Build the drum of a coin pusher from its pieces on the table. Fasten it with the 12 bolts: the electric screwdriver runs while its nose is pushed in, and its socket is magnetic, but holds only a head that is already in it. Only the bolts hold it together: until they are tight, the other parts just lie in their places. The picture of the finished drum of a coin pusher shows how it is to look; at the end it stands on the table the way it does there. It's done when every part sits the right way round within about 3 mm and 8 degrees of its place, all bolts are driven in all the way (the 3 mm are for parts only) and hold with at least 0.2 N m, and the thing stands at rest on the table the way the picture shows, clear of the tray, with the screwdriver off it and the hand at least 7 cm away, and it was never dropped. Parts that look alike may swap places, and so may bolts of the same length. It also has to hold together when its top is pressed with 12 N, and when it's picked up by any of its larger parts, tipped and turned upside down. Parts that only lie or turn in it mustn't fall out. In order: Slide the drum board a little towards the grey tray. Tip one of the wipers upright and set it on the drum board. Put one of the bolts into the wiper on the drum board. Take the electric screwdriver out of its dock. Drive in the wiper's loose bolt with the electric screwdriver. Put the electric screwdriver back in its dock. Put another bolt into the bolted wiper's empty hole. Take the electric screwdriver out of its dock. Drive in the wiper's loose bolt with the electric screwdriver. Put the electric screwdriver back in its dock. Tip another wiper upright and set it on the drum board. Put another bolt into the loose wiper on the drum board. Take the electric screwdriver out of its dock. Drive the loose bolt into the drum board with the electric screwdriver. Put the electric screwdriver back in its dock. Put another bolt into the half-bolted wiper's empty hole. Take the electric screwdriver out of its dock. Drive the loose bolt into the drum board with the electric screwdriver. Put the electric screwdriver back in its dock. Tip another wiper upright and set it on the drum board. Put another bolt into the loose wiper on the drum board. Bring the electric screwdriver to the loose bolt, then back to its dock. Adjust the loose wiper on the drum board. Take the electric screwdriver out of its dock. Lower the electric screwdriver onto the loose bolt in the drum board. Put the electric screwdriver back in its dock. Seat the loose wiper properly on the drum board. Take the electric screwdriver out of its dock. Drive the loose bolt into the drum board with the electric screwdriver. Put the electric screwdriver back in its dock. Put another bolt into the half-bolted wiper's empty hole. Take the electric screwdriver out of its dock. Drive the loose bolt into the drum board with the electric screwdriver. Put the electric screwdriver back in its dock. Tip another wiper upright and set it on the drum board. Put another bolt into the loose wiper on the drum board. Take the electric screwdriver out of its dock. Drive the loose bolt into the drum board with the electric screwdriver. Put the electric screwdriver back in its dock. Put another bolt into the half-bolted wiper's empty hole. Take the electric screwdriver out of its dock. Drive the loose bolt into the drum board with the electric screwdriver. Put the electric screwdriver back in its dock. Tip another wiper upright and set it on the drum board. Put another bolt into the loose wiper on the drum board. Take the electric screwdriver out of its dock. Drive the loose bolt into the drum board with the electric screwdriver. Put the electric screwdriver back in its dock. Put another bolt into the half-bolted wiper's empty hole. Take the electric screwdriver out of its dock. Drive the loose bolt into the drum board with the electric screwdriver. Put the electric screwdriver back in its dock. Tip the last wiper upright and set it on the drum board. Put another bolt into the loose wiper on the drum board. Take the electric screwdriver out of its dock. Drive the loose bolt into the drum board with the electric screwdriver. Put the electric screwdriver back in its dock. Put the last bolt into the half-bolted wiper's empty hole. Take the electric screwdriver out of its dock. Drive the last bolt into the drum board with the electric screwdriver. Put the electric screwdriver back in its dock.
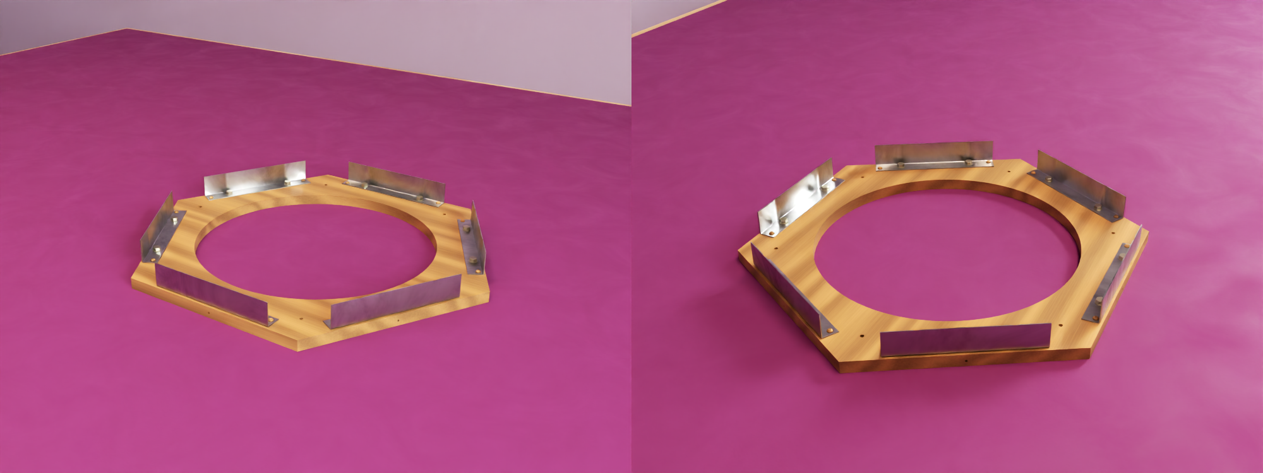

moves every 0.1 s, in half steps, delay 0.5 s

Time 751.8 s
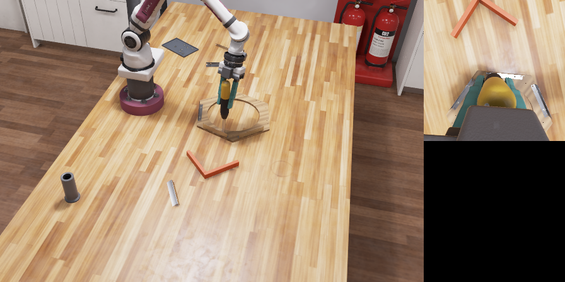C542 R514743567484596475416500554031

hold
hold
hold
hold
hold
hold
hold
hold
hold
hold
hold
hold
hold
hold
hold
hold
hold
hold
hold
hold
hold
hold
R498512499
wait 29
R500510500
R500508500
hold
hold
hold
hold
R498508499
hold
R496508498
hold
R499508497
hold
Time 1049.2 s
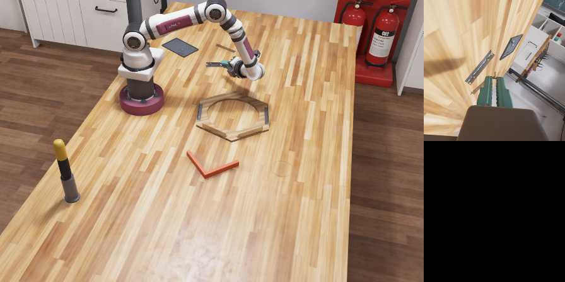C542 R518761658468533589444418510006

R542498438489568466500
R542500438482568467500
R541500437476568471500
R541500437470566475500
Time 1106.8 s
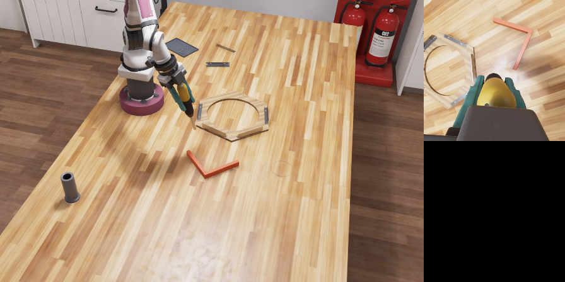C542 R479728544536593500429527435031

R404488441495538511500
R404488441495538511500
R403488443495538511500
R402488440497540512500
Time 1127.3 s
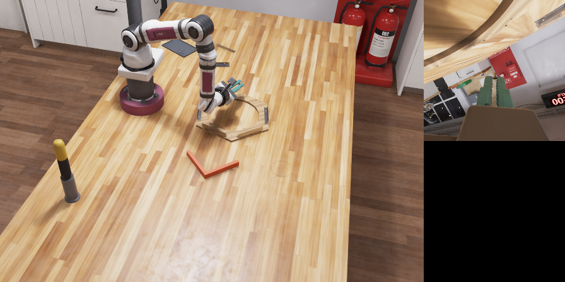C542 R535760622562521576439452563006

R541508427463556498500
R544512426469546501500
R538528443481530502500
R531544464
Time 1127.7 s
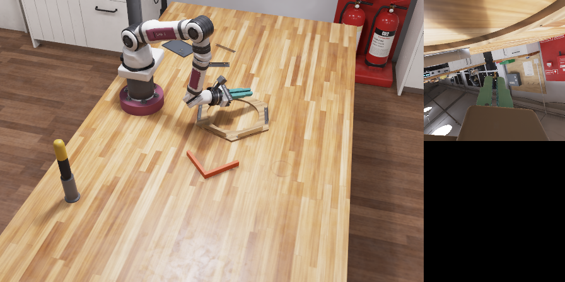C542 R544760608591521536469475592006

R518546484
R511538496
R506522501499500502500
hold
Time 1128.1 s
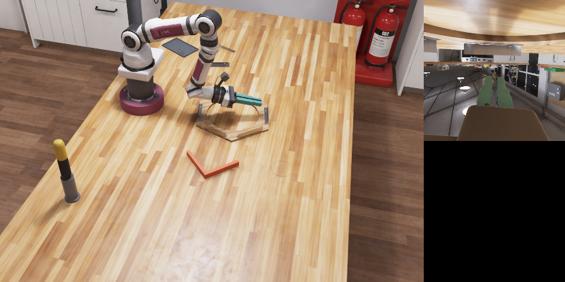C542 R553762593597523498503498600006

hold
hold
hold
hold
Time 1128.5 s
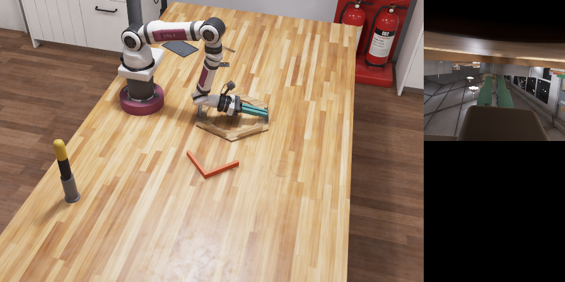C542 R556770590597524494506499600006

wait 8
R500502500
R500504496
R501506494
R500506496
R501504498
hold
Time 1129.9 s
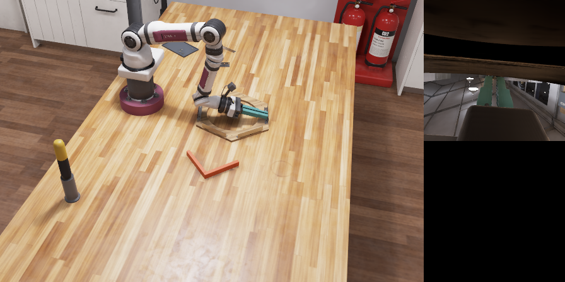C542 R557771590597524494506500600006

R500502500
hold
R500504500
R500504500
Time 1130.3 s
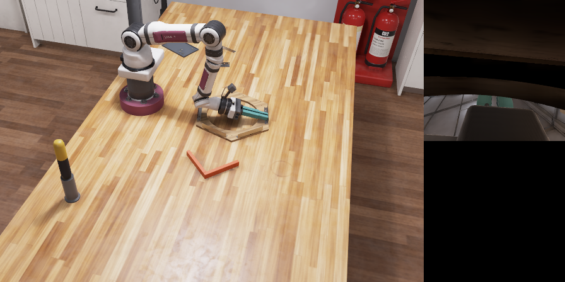C542 R557772589597524494506500600006

R500504500
R497502501
R497504501
R498504499
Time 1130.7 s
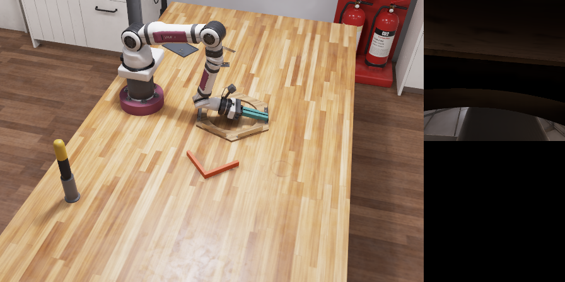C542 R557772589597524494506500600006

R500504500
hold
hold
hold
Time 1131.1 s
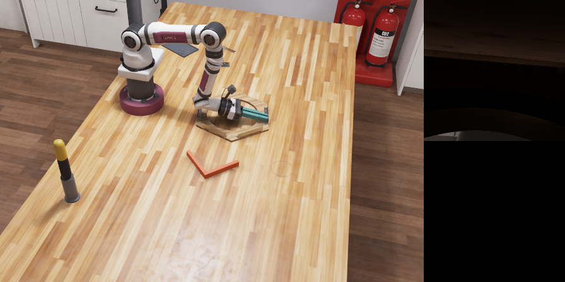C542 R556773589597524494506500600006

hold
hold
hold
hold
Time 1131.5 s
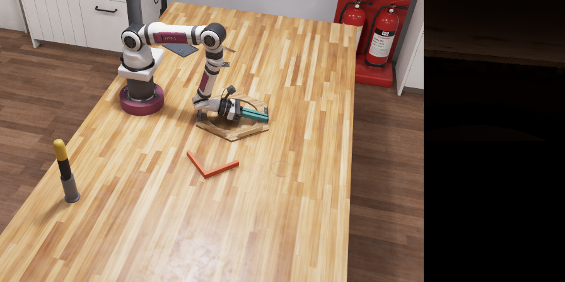C542 R556774589597524494506500600006

hold
hold
hold
hold
hold
hold
hold
hold
hold
hold
hold
hold
hold
hold
hold
hold
hold
R503502499
hold
R503502499
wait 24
R500500500
hold
hold
hold
hold
hold
hold
hold
hold
R500500500500500500515
R500500500500500500505
hold
hold
hold
hold
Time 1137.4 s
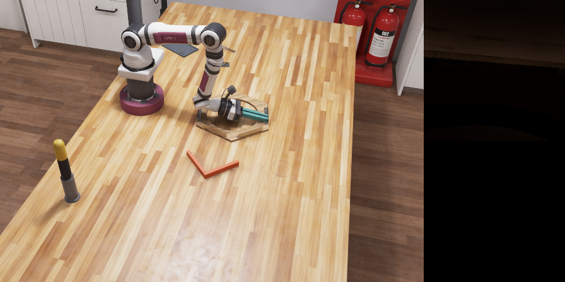C542 R557774589597524494506500600006

R497496501
R491490500
R487480500500500500511
R485468499
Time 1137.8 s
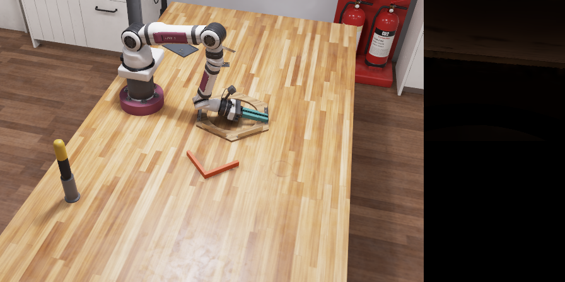C542 R557774589597524494506500600011

R488464501
R491470500
R496480500
R497490501
hold
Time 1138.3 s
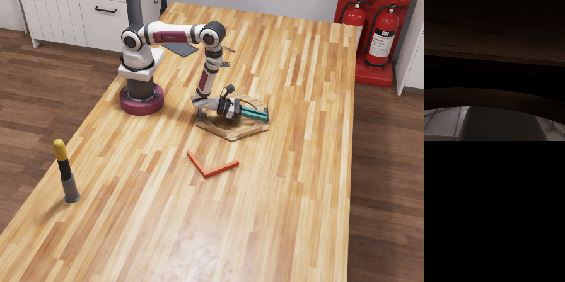C542 R555771589597524494506500600020

hold
hold
hold
hold
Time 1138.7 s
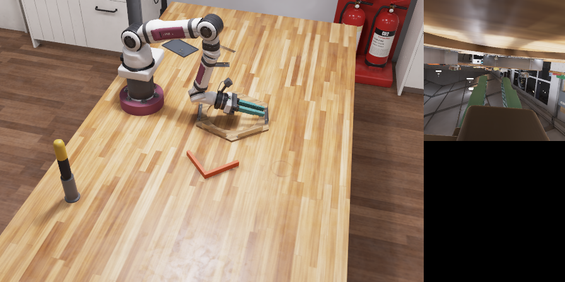C542 R553765589597525494506500600022

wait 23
R495498497
R483492490
R465486481500498500500
R445484472501492498500
R432484466500486496500
R428484461501482494500
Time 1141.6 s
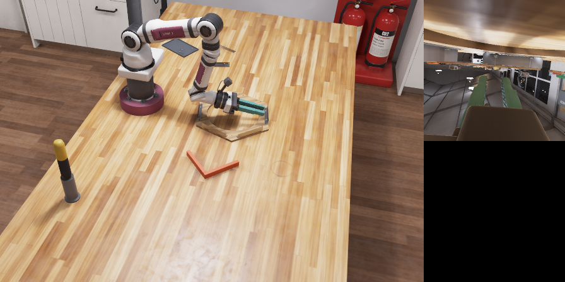C542 R552765589597524494506500600022

R428484461499480493534
R426484460496476494500
R422484459494474495500
R415484455488472497500
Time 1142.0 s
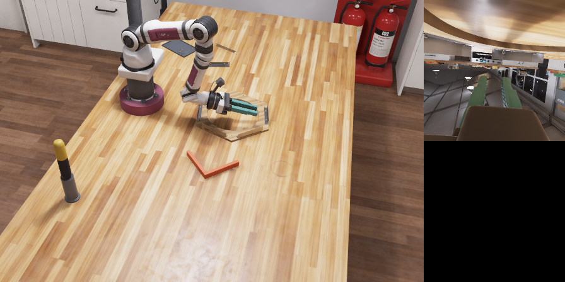C542 R542762584597523499501500600022

R405484453485470499500
R400482450479470501500
R400484448476470504500
R401484447472470507500
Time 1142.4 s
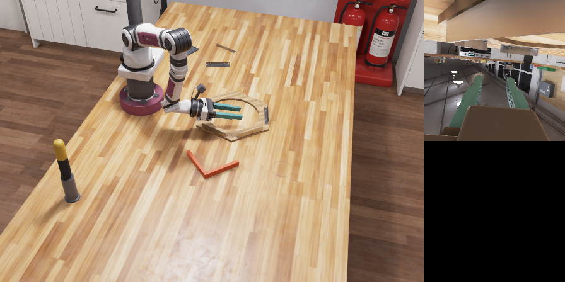C542 R527759576597519513486502599051

R400486446470472512500
R399486448466474515500
R400486448465476517500
R399484448464478520500
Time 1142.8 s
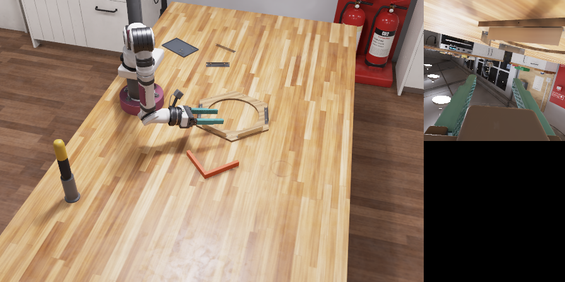C542 R506755566593522530466515593056

R399484448460480523500
R399484448459482527500
R401484447457484530500
R400482446458486533500
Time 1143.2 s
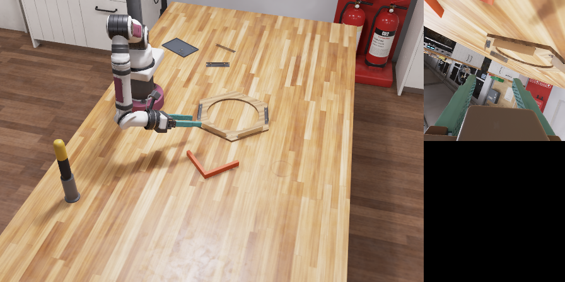C542 R485752555584538539448531580056

R399482448456488537500
R399484448457490539500
R397484447458492542500
R397484447459494545500
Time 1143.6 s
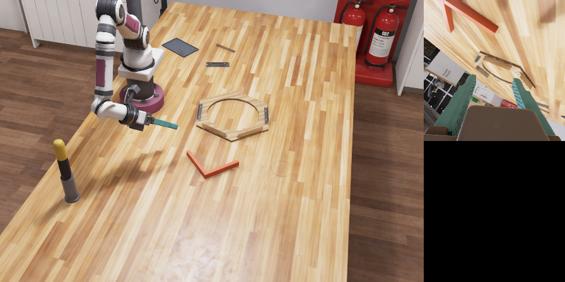C542 R465749544570563534433541562056

R397484447458494547500
R398482445459496549500
R398482445461498550500
R399482443463498551500
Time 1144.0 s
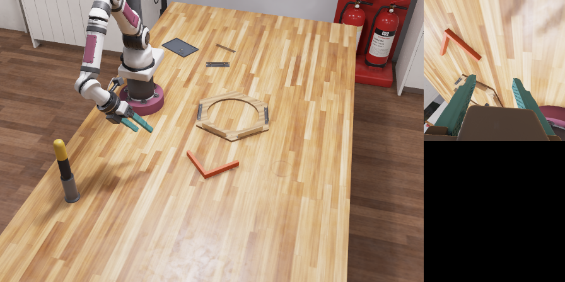C542 R444745534548586516419537545056

R399484441468498549500
R402486440475500539500
R409492435483500527500
R430510423
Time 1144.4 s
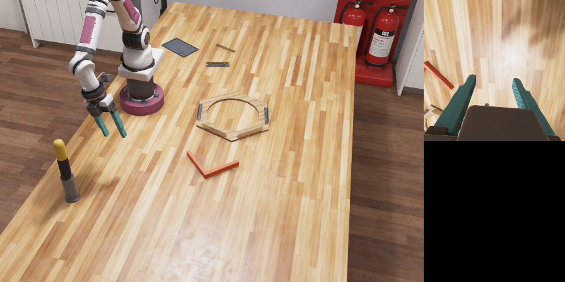C542 R423742523518598491408520534056

R452526415
R470526419
R480516435
R488506455
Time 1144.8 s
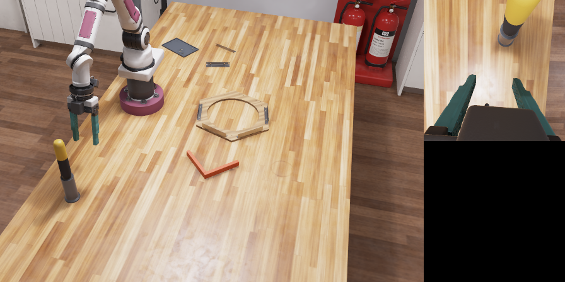C542 R403739511493596474405501531056

R494502471
R496502485
hold
R499500497
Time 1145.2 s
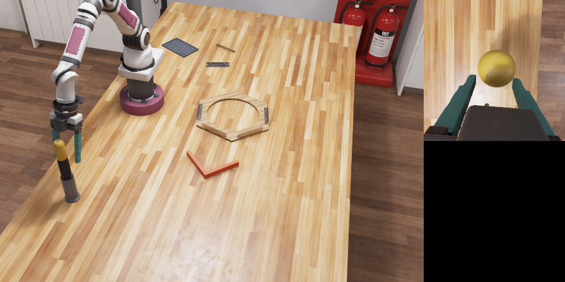C542 R396743497491596474405500531056

R501500498499500502460
R501500498499500502460
R500500500500500500460
R500500500500500500460
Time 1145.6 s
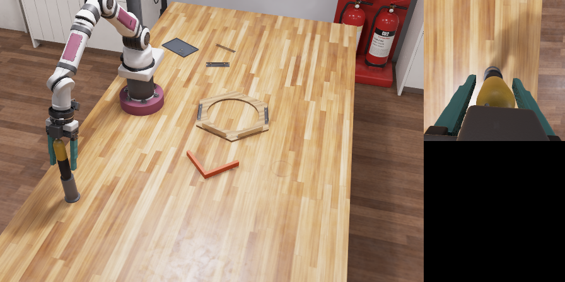C542 R394744492491596473405499531056

R500500500500500500465
hold
hold
hold
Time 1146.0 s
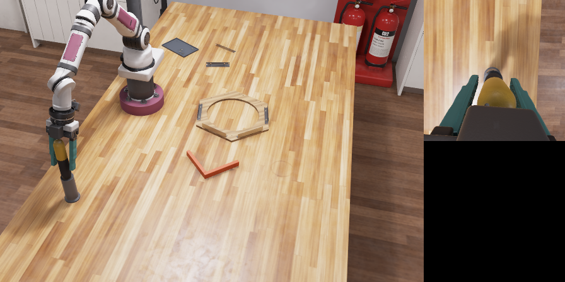C542 R394744492490596473405499531035

hold
hold
hold
hold
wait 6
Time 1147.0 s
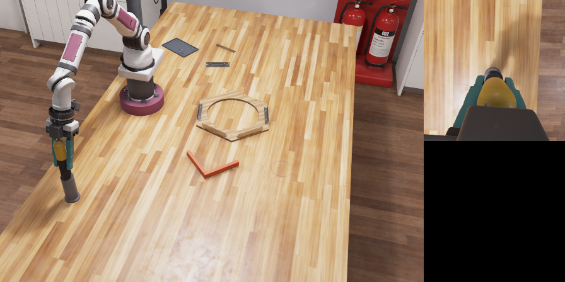C542 R395744492490596472405499531031

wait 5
R498488499
R498468499
R500442500
R501422498
R500422500
R500430500
R500444500
R503454499
R511470505
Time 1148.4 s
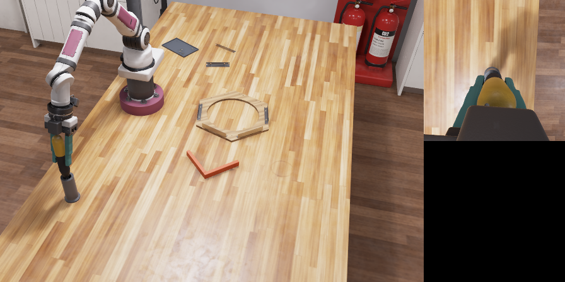C542 R394736492490596473405499531031

R522484515
R537496524500498500500
R548498529500494500500
R563500539501486498500
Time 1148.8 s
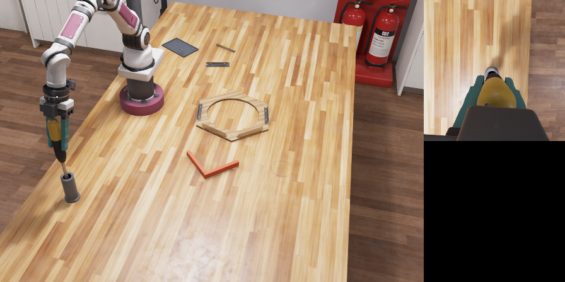C542 R394724492490596473405499531031

R577500548501478498500
R587502554501472498500
R593502557503468499500
R594504558503466499500
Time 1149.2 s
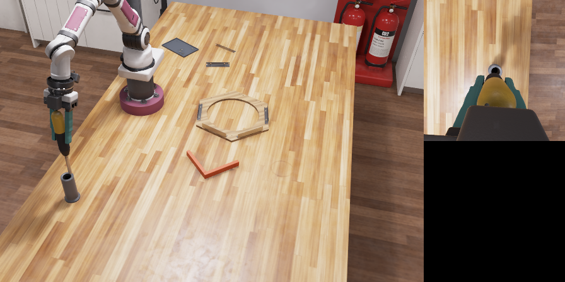C542 R400720495490595472405499530031

R594504558503466499500
R596506559501464498500
R596506559501464498500
R595506561503466499500
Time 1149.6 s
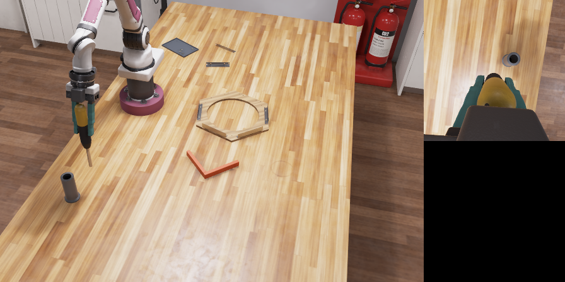C542 R416721505494595470401499515031

R593508560504466497500
R593508560504464497500
R594508558501464498500
R596506559501464498500
